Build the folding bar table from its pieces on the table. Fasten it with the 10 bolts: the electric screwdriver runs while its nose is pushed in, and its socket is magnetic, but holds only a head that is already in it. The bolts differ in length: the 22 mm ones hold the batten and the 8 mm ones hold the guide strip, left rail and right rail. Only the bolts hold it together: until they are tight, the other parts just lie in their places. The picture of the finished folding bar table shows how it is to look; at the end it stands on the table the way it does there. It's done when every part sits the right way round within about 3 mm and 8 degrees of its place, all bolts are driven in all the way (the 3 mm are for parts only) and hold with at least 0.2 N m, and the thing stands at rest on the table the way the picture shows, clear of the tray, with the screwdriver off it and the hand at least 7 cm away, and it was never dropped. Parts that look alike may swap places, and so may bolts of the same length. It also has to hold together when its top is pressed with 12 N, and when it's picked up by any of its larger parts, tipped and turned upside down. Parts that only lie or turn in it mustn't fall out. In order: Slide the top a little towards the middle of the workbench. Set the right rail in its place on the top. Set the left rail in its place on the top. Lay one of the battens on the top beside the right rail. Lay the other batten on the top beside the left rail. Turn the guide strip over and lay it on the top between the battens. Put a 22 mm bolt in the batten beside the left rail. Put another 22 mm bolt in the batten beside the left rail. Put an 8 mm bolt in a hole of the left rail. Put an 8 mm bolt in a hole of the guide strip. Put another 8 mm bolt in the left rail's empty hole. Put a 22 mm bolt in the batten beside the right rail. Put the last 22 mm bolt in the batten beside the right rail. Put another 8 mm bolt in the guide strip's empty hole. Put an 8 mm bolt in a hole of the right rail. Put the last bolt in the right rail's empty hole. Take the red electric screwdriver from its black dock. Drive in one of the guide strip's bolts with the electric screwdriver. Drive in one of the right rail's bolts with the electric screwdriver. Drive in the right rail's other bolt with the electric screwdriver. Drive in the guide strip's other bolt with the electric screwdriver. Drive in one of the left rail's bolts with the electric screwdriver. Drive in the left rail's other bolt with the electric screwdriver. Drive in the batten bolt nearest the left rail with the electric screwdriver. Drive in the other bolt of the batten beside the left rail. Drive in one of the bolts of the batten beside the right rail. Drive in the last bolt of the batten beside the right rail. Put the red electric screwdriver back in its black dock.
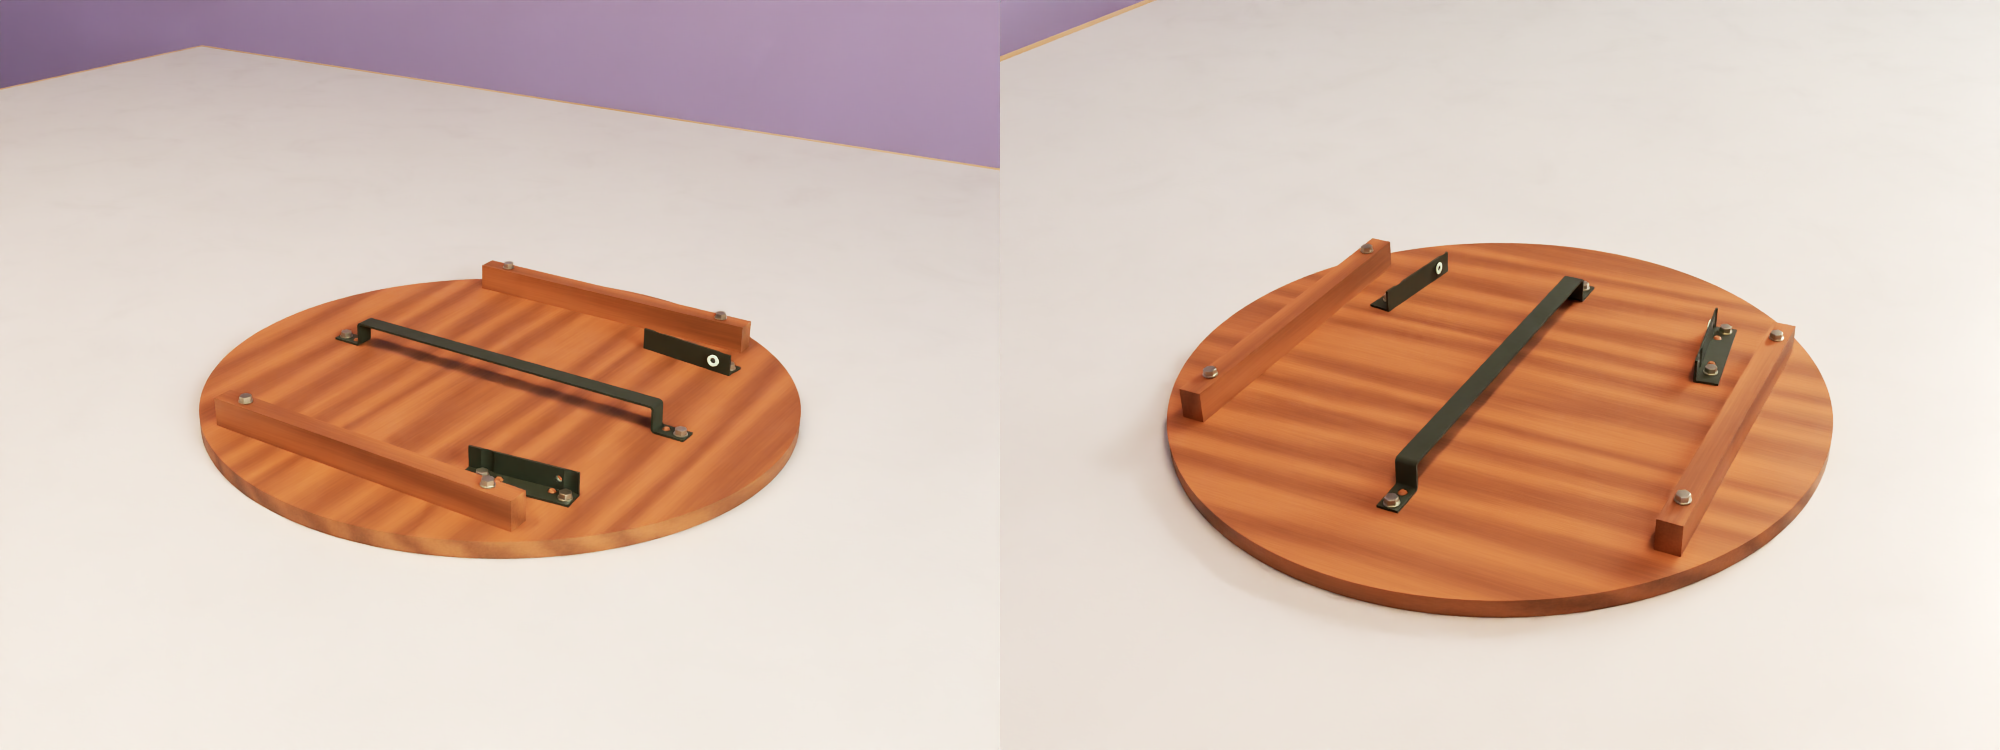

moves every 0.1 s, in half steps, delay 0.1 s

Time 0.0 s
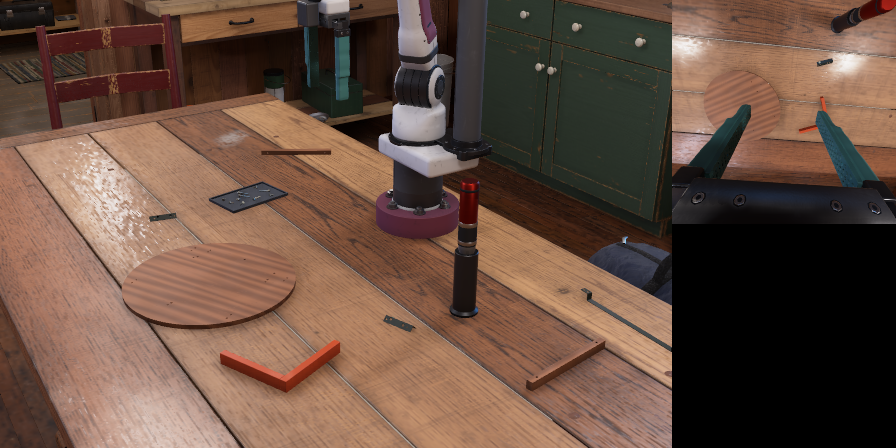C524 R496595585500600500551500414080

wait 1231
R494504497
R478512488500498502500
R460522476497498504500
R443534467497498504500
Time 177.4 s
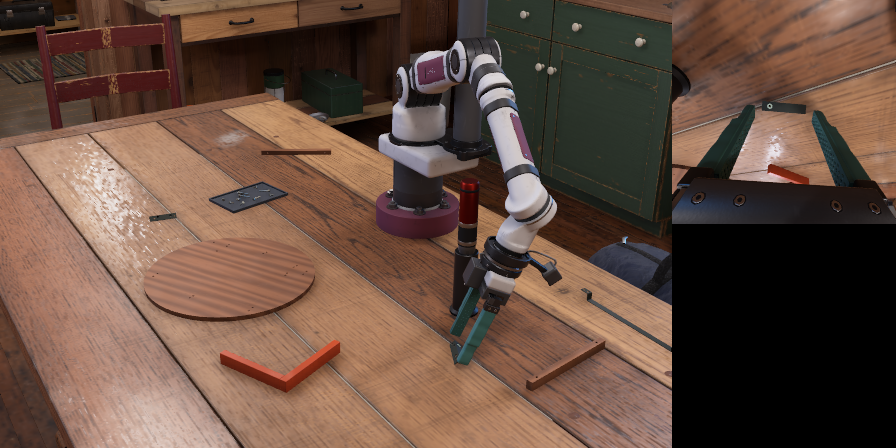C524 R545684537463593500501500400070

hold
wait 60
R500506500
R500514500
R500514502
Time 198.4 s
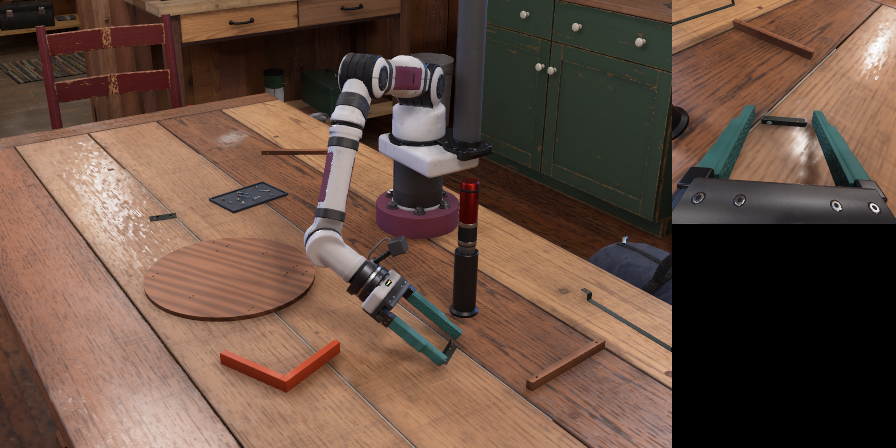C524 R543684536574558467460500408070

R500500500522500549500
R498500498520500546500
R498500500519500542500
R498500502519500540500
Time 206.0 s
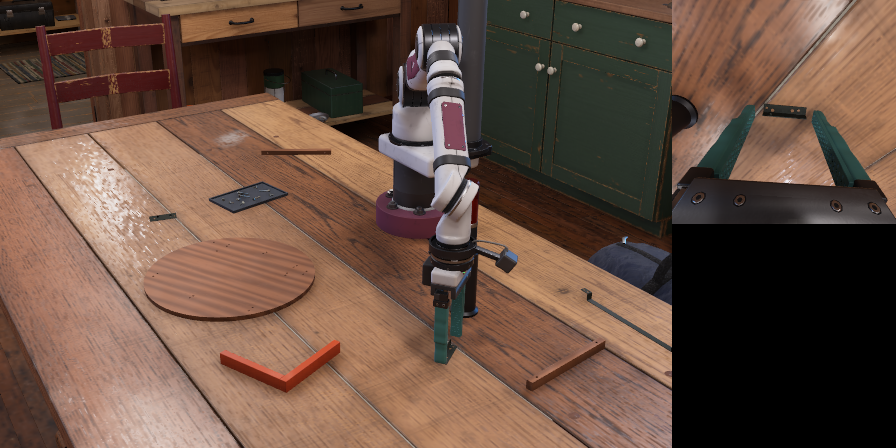C524 R541684537500600500459500409070

R498518502
R498514502
hold
hold
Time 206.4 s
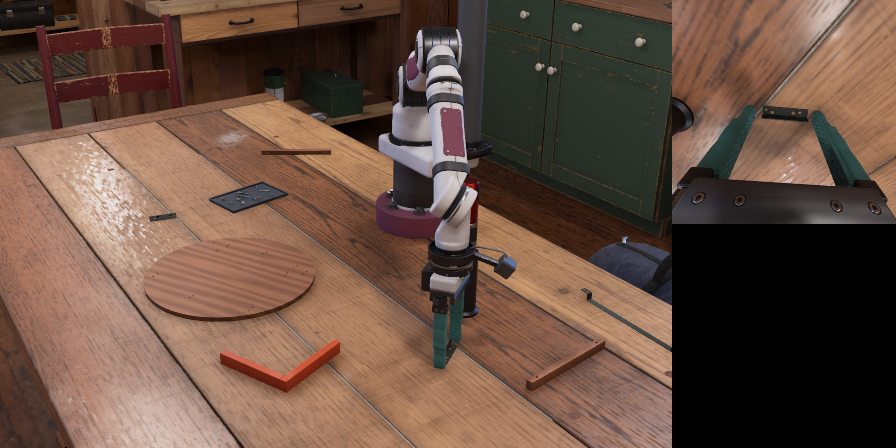C524 R541687537500600500459500409070

R500500500500500500460
R500500500500500500460
R500500500500500500460
R500500500500500500460
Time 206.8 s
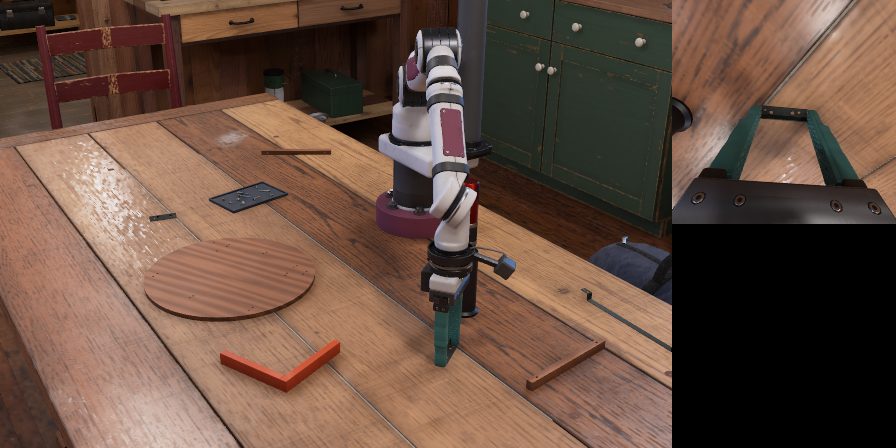C524 R541687537500600500459500409055

R500500500500500500490
R500500500500500500490
R500500500500500500490
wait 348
R500498500
R500478500
R493456503
R468452510
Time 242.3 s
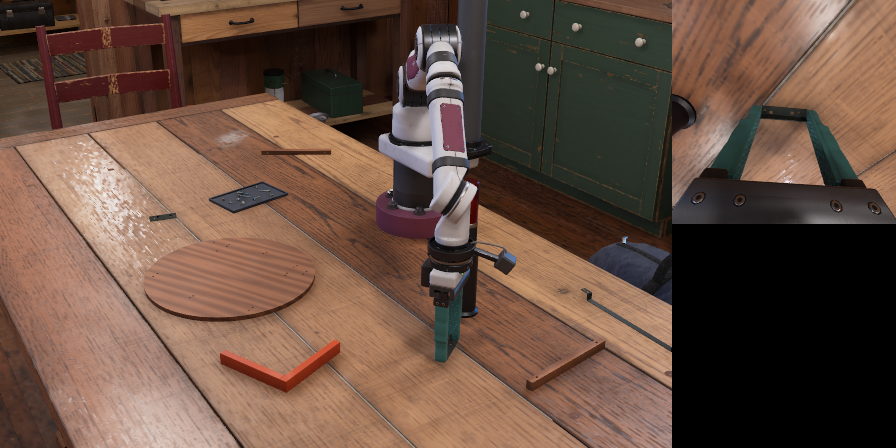C524 R541683537500600500459500409055

R442458520
R423472531
R412488539502502502500
R408498546
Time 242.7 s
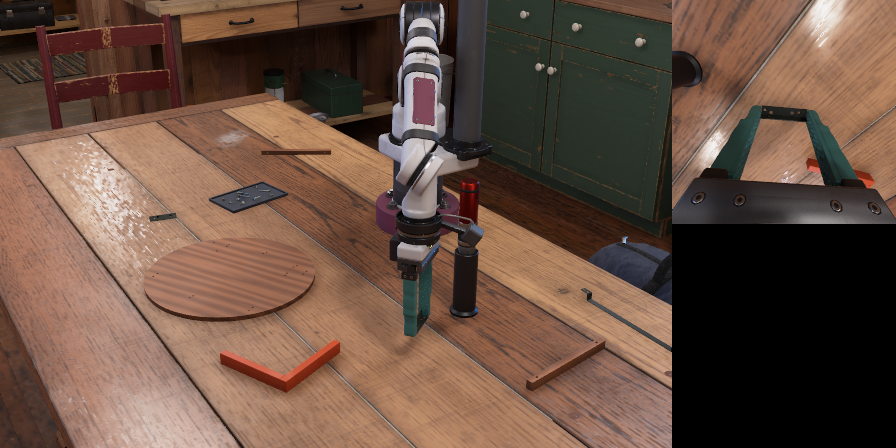C524 R527676542501600499459500409055

R409500553
R412500557502502502500
R414500560
R419502567504502501500
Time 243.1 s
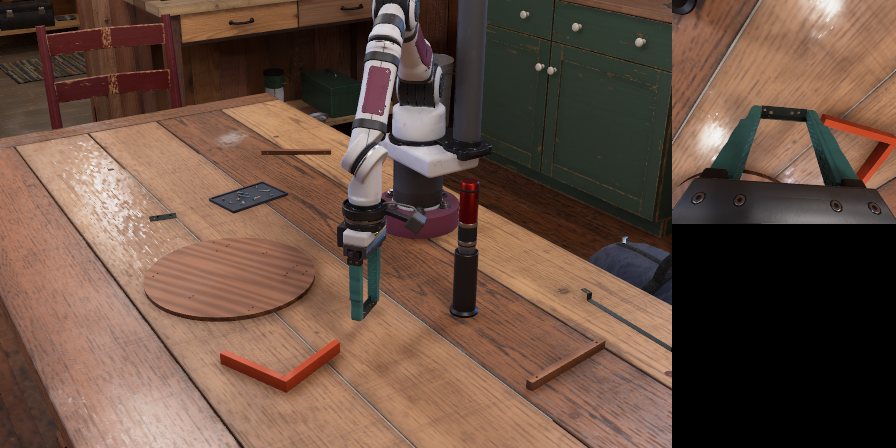C524 R508675554500600499458499409055

R422502573
R429500579502502502500
R436500584
R443500587504502503500
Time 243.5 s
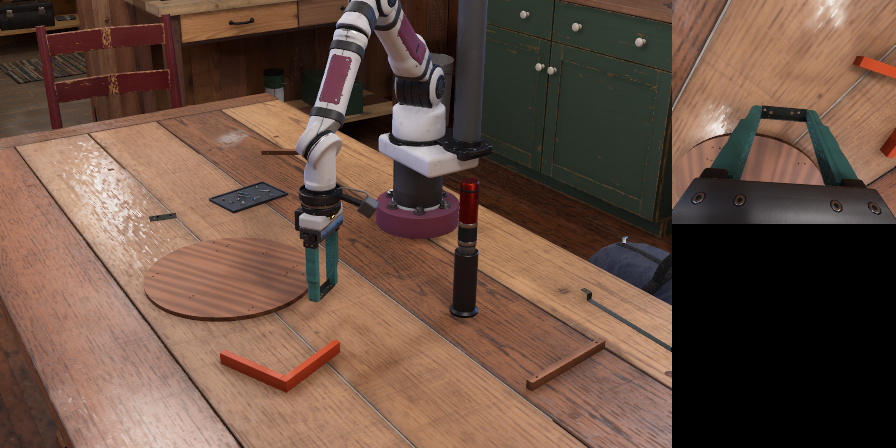C524 R491675570500600499457499410055

R447500588504504501500
R455500593
R460502596502502500500
R469508592502502502500
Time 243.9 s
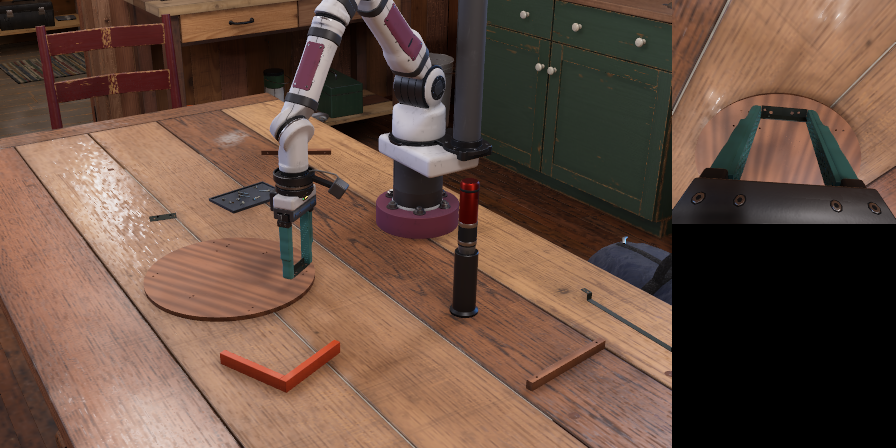C524 R480675590500600499455499411055

R479516582
R488528553504502501500
R496536524
R499526508
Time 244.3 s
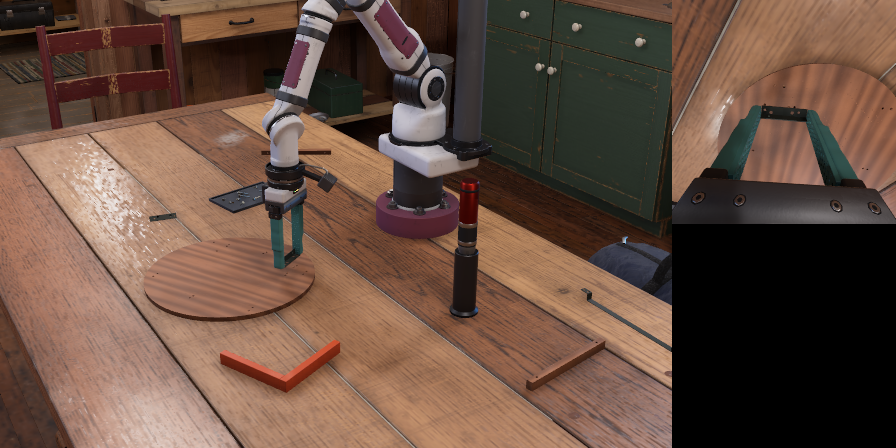C524 R476680604500600500454500411055

hold
hold
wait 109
R500504500
R500510500
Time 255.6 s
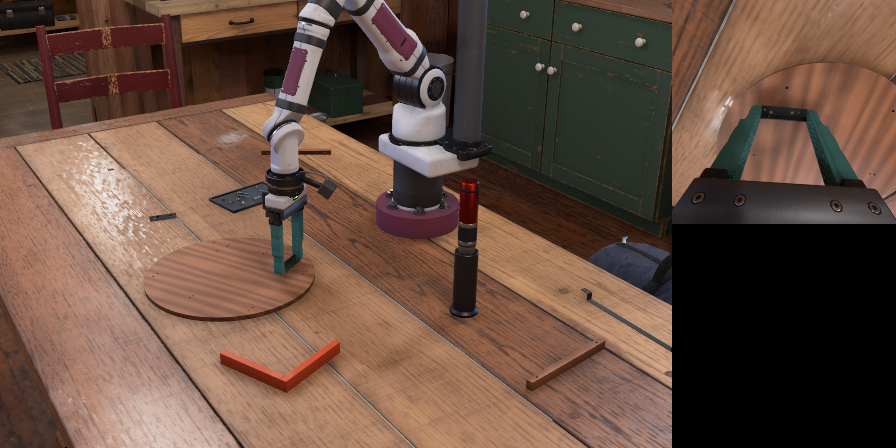C524 R476682605500600501454500411055

R498512500
R498508500
R500506500
R500506500
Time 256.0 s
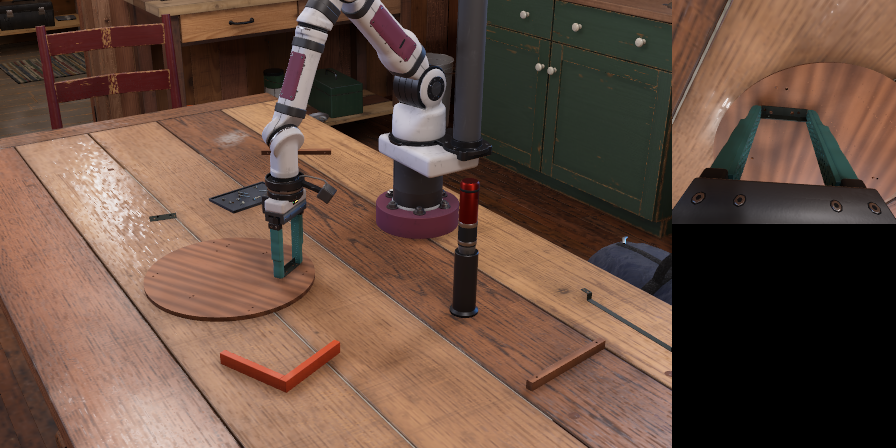C524 R476684605500600501454500411055

hold
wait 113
R500504500500500500515
hold
hold
